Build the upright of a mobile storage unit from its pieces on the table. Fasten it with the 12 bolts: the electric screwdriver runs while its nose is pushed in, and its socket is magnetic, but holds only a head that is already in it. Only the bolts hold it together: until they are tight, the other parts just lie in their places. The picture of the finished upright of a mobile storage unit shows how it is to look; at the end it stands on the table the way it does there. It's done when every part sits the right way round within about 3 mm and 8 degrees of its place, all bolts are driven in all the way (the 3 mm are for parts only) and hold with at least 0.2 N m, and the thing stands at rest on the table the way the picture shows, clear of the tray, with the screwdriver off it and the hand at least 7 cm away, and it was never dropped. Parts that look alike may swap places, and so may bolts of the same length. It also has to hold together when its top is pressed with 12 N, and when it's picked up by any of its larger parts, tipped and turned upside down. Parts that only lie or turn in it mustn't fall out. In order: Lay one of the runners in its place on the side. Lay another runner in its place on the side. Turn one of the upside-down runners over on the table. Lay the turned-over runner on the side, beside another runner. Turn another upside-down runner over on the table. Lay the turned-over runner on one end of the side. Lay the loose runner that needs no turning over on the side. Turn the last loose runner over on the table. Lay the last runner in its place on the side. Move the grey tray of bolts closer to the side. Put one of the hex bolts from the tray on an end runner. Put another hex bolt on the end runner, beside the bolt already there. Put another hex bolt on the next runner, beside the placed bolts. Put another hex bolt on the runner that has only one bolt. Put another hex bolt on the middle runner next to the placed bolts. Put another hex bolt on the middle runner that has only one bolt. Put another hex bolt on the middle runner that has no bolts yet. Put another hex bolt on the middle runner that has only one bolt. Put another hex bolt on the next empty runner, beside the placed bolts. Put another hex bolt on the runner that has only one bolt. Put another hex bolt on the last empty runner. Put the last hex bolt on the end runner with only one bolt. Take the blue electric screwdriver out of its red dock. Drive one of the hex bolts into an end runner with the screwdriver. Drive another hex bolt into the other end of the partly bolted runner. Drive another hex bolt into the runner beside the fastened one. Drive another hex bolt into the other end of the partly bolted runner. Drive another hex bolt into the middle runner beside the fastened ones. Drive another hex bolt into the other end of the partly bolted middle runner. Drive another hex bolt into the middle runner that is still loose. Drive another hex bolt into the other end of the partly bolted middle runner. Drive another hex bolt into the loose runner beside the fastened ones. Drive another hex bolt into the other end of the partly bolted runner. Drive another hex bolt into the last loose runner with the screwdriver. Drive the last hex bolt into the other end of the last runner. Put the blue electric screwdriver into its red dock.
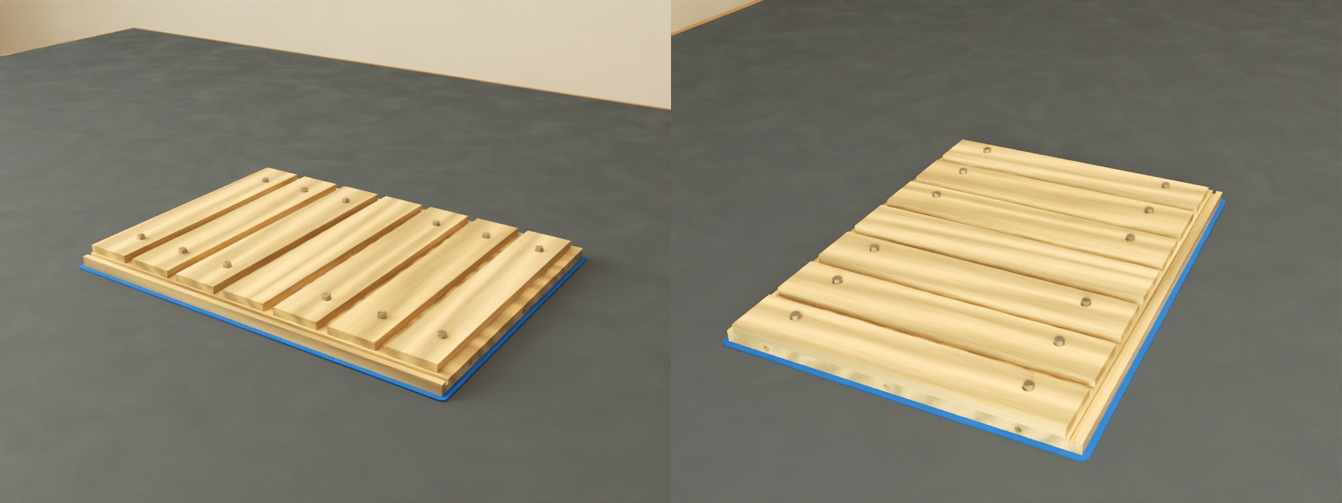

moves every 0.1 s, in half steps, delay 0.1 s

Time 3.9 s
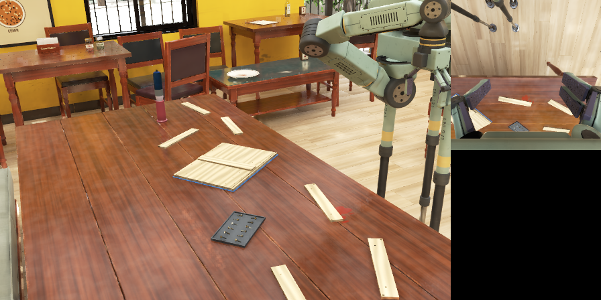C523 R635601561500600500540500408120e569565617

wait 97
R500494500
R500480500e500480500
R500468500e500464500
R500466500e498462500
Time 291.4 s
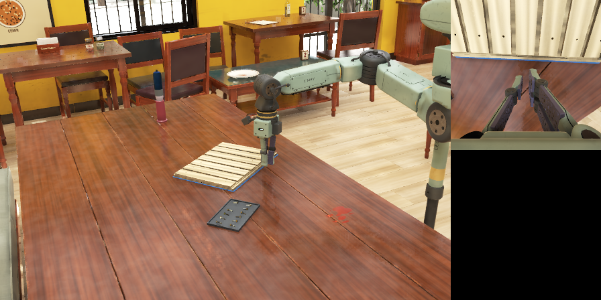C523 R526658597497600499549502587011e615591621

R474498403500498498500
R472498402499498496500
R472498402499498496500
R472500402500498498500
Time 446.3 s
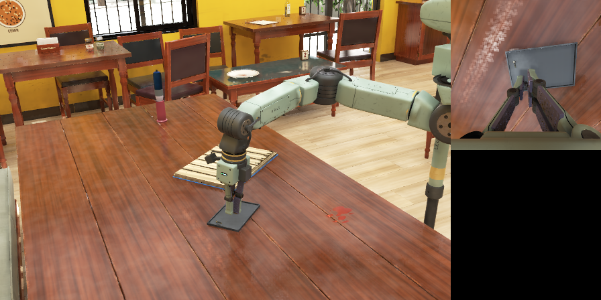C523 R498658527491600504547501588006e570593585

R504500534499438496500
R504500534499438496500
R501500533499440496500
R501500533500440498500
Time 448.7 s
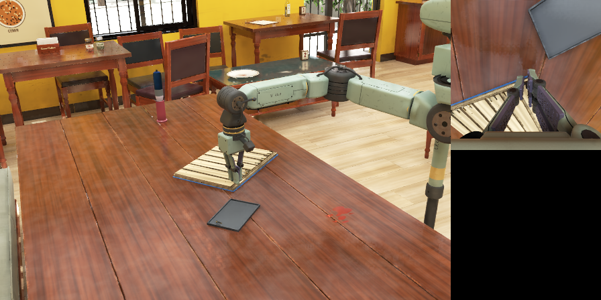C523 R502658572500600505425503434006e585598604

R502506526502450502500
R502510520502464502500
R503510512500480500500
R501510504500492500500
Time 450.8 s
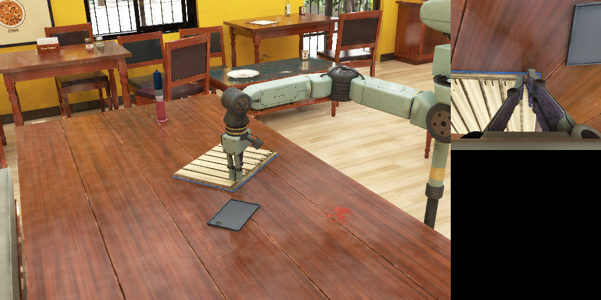C523 R503660576498600506448504415006e588599607

R500512500500498500500
R500510500
R498506500
R498504500
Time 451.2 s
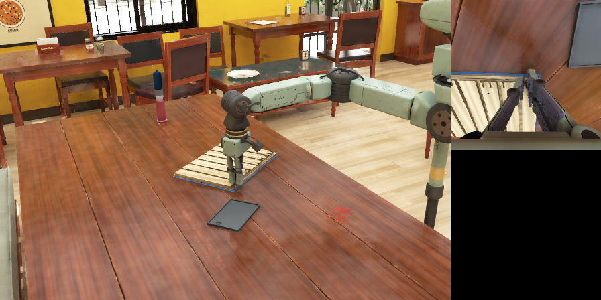C523 R502663576498600506449504414006e588600607

R498502502
R498502502
hold
R498500500
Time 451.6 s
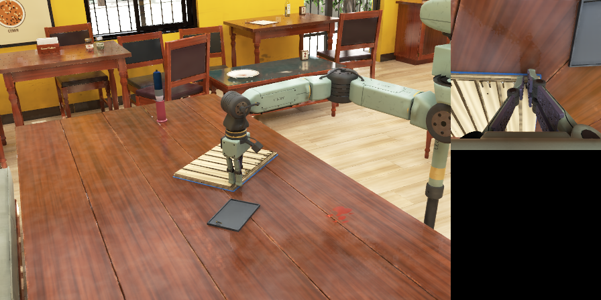C523 R502663577498600506449504414006e588601607

hold
R498500500
hold
R498500500
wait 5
R498500502500500500514
R498500502500500500505
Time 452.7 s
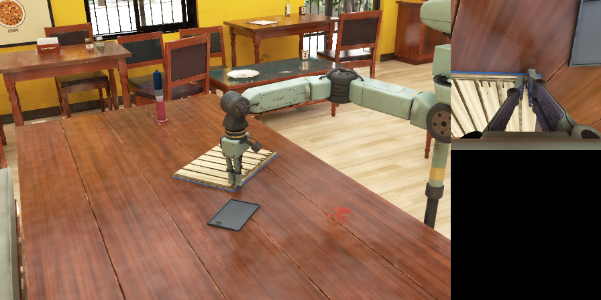C523 R502663577498600506449504414006e587601606

hold
hold
hold
hold
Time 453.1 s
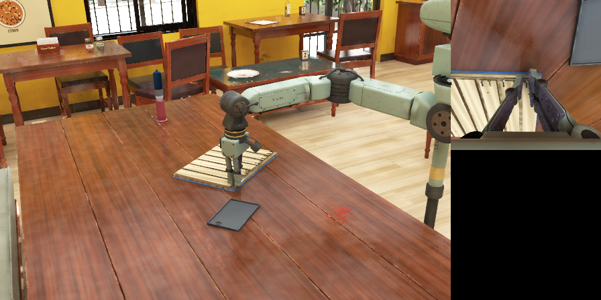C523 R502663577498600506448504414011e587601606

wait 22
R500498498
R500496498
R500488498500504500500
R501484496500510500500
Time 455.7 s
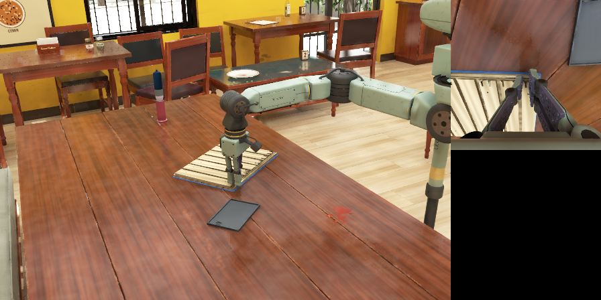C523 R502662577498600506448504415011e587600606

R500482490500520500500
R498486480498532498500
R496492472498544498500
R495496468498554498500
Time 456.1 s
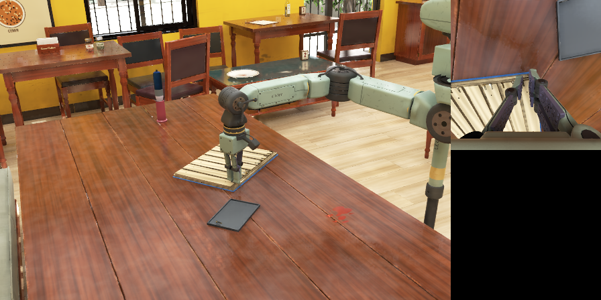C523 R501659573500600505429504429011e585598604

R496498464496560499500e482508484
R495500462496564499500
R495502460498562498500
R495500460498564500500
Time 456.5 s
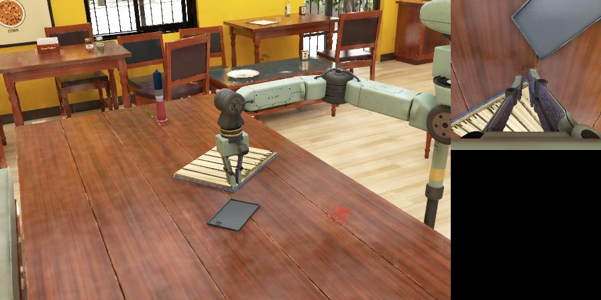C523 R500658566502600502407503464011e582600601

R496500464496562501500
R495500462496562501500
R494500463496564501500
R494500464497562503500
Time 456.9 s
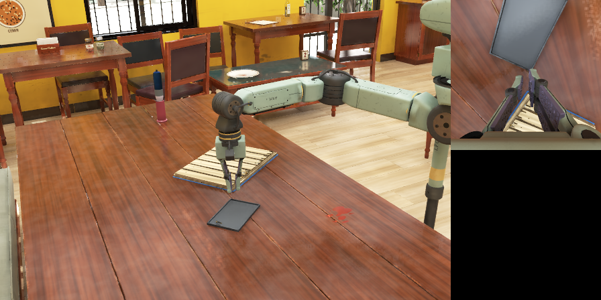C523 R499658556502600498401502516011e579599598

R494500464497564503500
R494500464497562503500
R494500464497562503500
R494502464497564503500
